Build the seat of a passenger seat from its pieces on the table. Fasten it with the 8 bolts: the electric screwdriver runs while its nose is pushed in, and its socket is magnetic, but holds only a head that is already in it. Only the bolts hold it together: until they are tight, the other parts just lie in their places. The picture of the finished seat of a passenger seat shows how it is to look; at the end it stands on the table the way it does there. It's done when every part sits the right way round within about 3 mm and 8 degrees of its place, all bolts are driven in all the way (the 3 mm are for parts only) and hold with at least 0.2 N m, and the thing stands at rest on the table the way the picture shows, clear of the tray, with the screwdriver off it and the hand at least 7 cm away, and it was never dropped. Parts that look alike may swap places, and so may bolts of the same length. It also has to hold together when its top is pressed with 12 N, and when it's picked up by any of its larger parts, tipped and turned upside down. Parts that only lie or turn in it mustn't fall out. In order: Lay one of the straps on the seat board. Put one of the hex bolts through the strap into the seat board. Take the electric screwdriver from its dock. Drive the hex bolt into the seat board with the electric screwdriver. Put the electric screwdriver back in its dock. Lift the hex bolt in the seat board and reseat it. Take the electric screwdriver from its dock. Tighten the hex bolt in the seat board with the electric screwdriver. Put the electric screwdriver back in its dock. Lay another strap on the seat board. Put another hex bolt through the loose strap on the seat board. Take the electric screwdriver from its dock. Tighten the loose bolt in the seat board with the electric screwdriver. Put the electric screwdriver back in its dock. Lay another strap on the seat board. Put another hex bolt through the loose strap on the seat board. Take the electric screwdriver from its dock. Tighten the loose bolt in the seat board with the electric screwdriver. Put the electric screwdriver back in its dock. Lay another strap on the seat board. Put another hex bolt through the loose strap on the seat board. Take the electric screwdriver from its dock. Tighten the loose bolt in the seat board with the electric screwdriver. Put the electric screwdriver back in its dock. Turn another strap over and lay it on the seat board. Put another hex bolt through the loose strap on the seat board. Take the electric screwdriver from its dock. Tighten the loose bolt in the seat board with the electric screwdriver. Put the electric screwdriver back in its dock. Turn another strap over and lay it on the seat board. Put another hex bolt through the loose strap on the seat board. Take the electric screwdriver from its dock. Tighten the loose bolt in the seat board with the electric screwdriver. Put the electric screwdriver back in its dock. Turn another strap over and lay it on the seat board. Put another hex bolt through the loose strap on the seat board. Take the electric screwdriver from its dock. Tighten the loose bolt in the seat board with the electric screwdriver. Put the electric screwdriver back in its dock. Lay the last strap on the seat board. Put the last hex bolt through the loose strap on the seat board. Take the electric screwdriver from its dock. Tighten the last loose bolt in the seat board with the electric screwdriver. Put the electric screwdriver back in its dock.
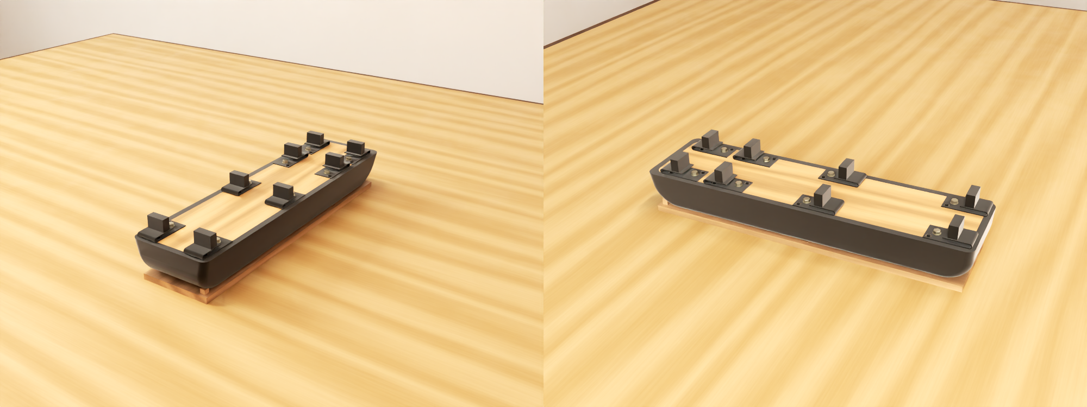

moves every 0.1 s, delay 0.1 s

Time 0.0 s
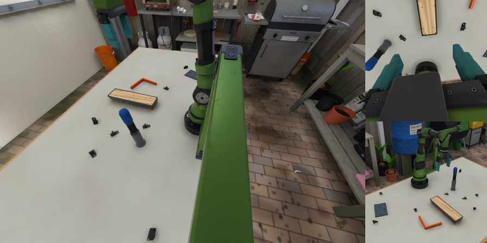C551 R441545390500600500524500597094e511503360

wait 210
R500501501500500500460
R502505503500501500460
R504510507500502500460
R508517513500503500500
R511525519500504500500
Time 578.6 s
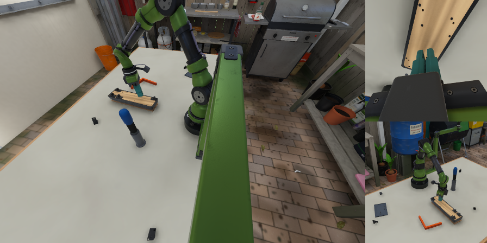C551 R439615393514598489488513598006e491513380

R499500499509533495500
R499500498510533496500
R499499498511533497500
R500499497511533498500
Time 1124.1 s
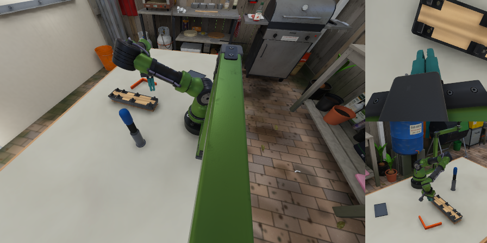C551 R453616403511591459403502477006e456542352

R489501488498493500500
R491502490498494500500
R491502491498495501500
R492504492498496501500
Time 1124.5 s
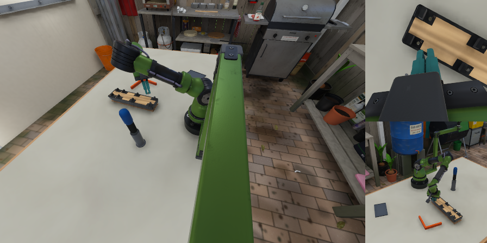C551 R449616398516589458406501467006e456542350

R493507493498496500500
R496508496
R498508499500499500505
R500506500
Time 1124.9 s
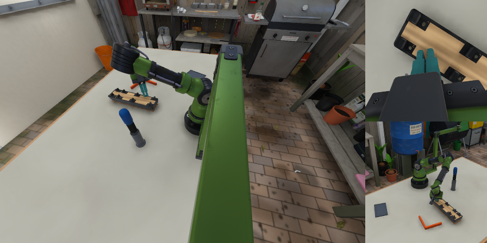C551 R446619395518588457408500462006e455544349

hold
hold
hold
hold
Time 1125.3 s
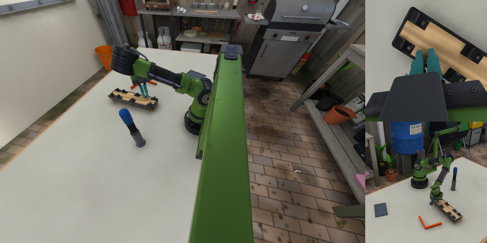C551 R446620395518588457408500462011e455544349

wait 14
R499500501498501499500
R499499501495503499500
R500499501491505498500
R499498502488507497500
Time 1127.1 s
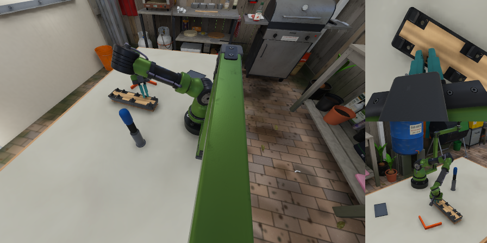C551 R446620395518587454407500464011e455544351

R499497502484508495500
R499497502481508494500
R499498502479507494500
R499499502478506493500
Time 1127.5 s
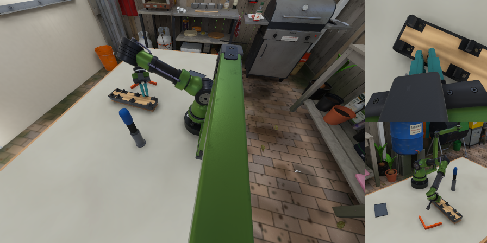C551 R445619396517572433403499475011e455544367

R500499502478504494500e514508552
R500499502480502496500e519508551
R499499501484500497500e519508543
R499500501488500498500
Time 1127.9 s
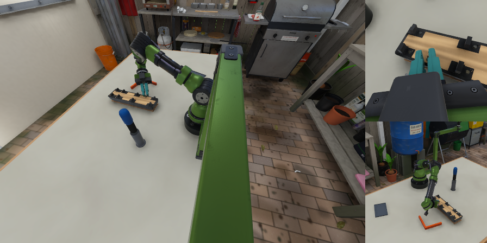C551 R445619397517546413402500481011e462548389

R500500500493500499500e510505518
R500500498
hold
hold
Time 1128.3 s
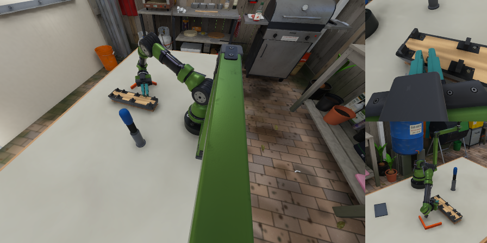C551 R445619397518535408402500480011e466550398

hold
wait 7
R500501501e504500505
hold
hold
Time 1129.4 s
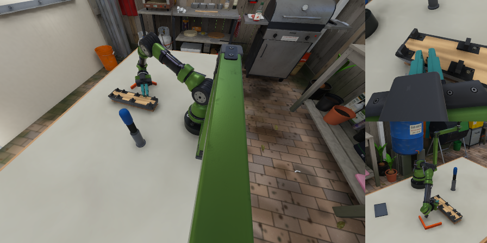C551 R445619397518535408402500480011e467550399

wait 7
R500500500500500500497
hold
hold
R500500500500500500505
hold
hold
hold
hold
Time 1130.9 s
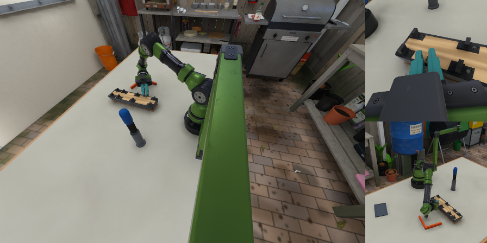C551 R445619397518535408402500480009e467550399

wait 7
R500500500500500500497
hold
hold
R500500500500500500504
hold
R500500500500500500504
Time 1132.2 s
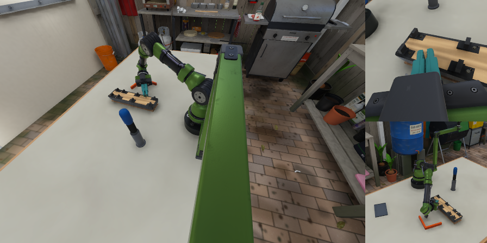C551 R445619397518535408402500480005e467550399

hold
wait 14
R500500500500500500490
R500497500
R499493500
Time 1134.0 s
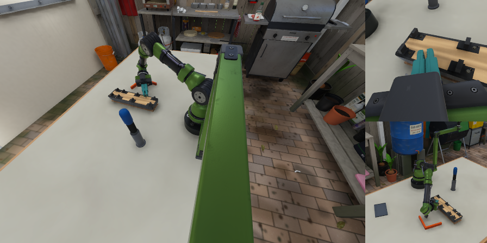C551 R445618397518535408402500480005e467550399

R497491500503499503500
R493491501506498508500
R488489502510496513500
R484488503515493517500
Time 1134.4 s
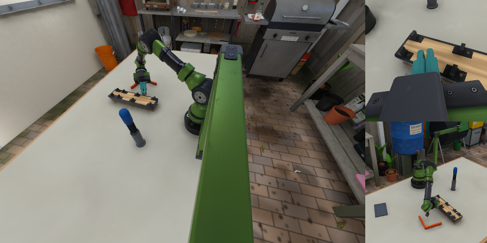C551 R442614398517545412403491477005e467544394

R480487503518491520500
R478488503520489521500
R478491504522487521500
R479494505522486520500
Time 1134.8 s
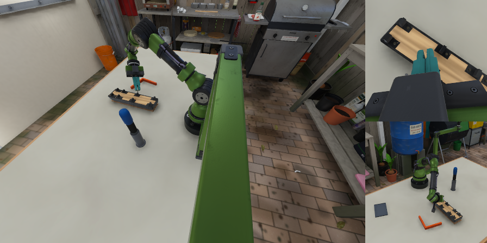C551 R434610399513570429413474459005e466536384

R479498505522484519500
R478501505523483517500e507482473
R476504505524482515500
R476507505524482514500
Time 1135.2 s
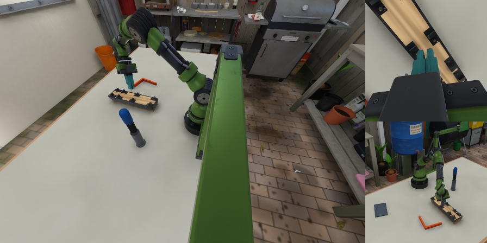C551 R424609401505591459434472430005e468527372

R478509506523482512500
R480509506522483509500
R484508505518486507500
R488508504514489505500
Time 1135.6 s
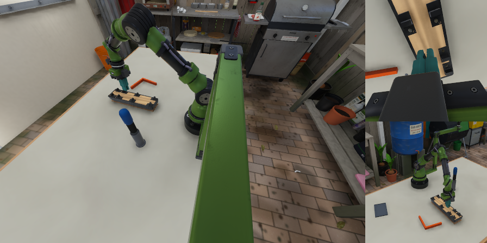C551 R415613403496600491459491409005e469524361

R492507503509493503500
R496506500505496501500
hold
R500501500
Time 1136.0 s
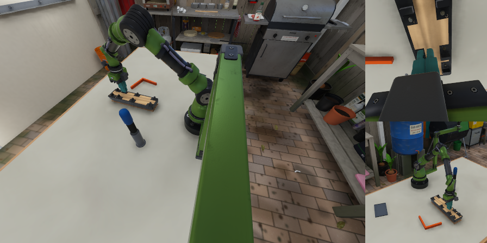C551 R412615404492600503468500405005e469524357

hold
hold
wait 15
R500501500
R501502502
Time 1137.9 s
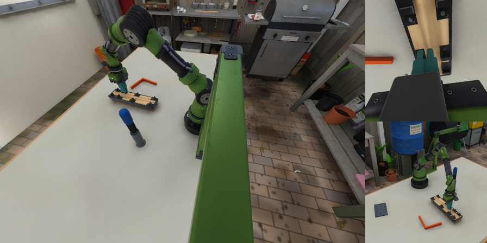C551 R412615404493600503468500405005e469524356

R502504504
R502506506
R502507506
R501507504
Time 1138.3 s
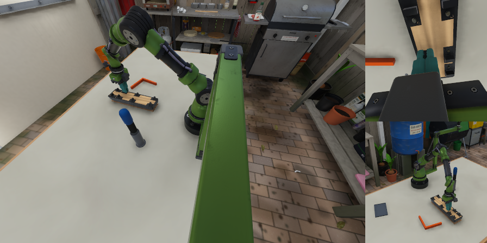C551 R413617406493600503468500405005e468525357

R501506502
R500504501
R500503500
R499502500
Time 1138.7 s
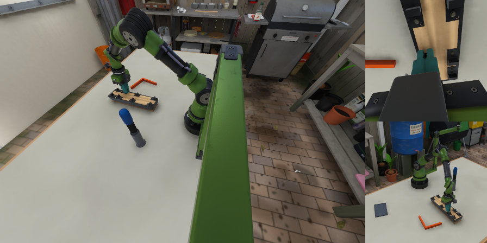C551 R413620407493600503468500405005e467526358

hold
R500501500
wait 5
R500500500
R500499500
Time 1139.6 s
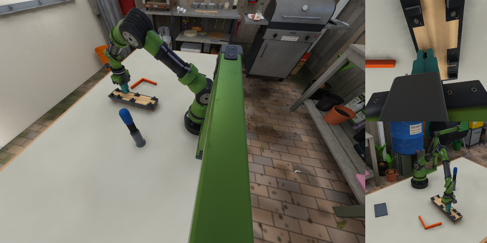C551 R413620407492600503468500405005e467526358

R501499501
hold
R501499502
R500500502
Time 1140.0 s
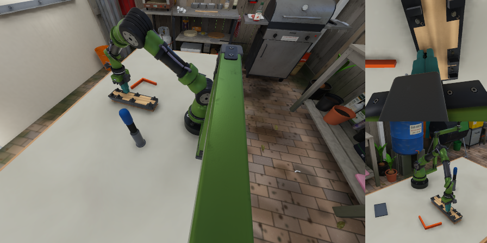C551 R413619407493600503468500405005e467526358

hold
R500501501
R500502501
hold
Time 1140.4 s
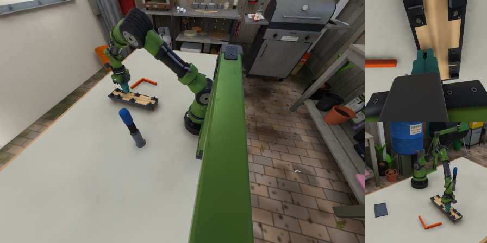C551 R413619408493600503468500405005e467526359

hold
hold
hold
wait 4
R500500500
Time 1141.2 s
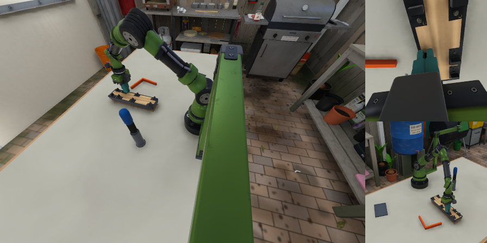C551 R413620408493600503468500405005e467526359

R500498500
R501497500
R501498499
hold
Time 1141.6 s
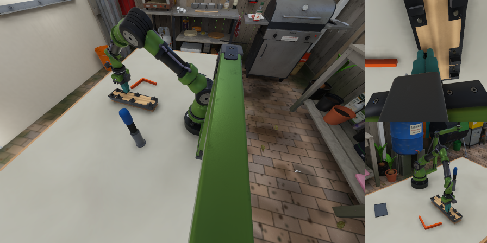C551 R414619408493600503468500405005e467526359

hold
R500501499
hold
R500502500
R501503501
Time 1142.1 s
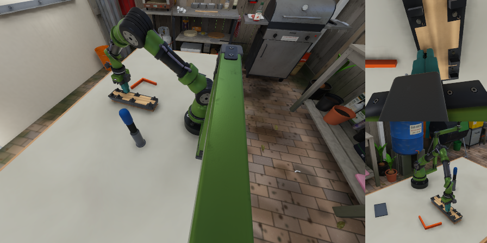C551 R414619407493600503468500405005e468526359

hold
hold
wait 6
R500501500
R500502500
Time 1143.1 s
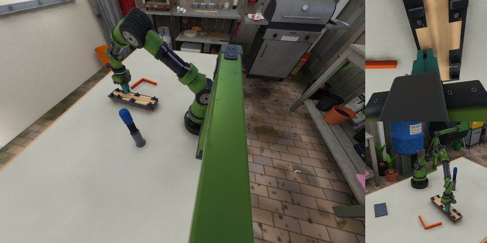C551 R414620408492600503468500405005e467526359

R500503499
hold
hold
R499502500
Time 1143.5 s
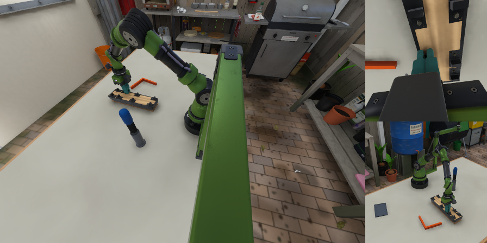C551 R414621407492600503468500405005e467526359

hold
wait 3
R501501499500500500514
R501501499500500500508
hold
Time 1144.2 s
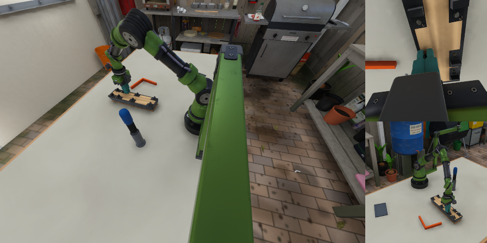C551 R413621408492600503468500405005e467526359

hold
R500501500
hold
hold
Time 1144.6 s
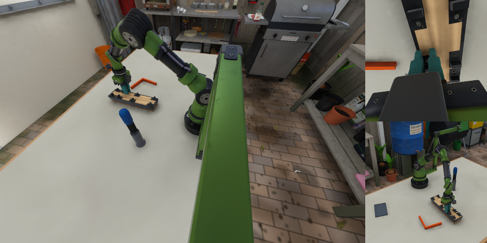C551 R414621407492600503468500405013e467526359

R500497500
R501493500
R504489500500500499500
R507485499
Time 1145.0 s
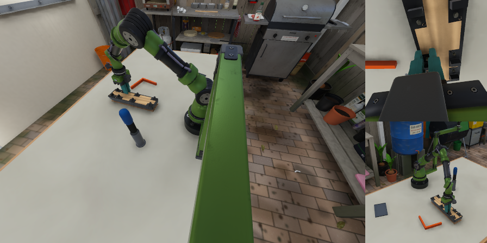C551 R414620407492600503468500405013e467526359

R508485499499500498500
R506488499
R504493500
hold
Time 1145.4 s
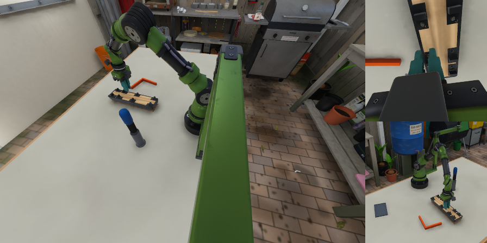C551 R417614407494600502468500405013e470523358

R500499500
hold
hold
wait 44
R501500499500499500540
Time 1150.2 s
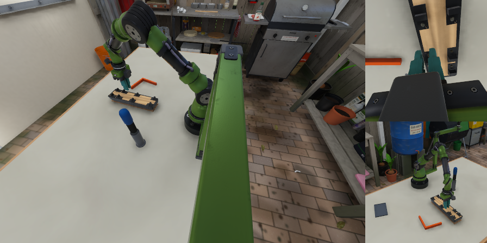C551 R417613407495600502468500405013e471522358

R503499498500496500540
R507498496500492499540
R513496495501487499540
R518494492501481500534
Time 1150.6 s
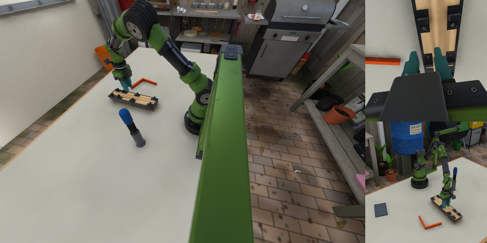C551 R419612406495600502476501403037e472521358

R522493489501475500500
R525492488501471499500
R528490488501468499500
R528488488501467499500
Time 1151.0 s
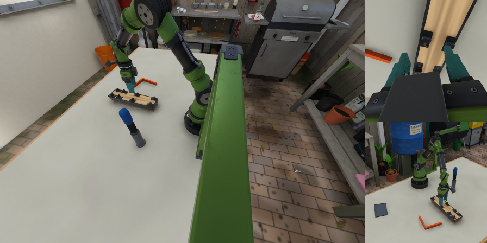C551 R429609401495600502515503401064e482514357

R527487489501468499500
R526487488501467499500
R527489486501467499500
R526491484501467500500
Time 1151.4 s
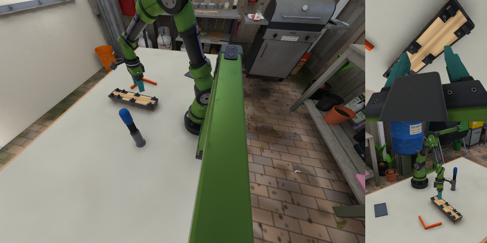C551 R443603395495600501566504425064e501505358

R524491484501467500500
R522490483501467499500
R521490482501467499500
R521491481501467499500
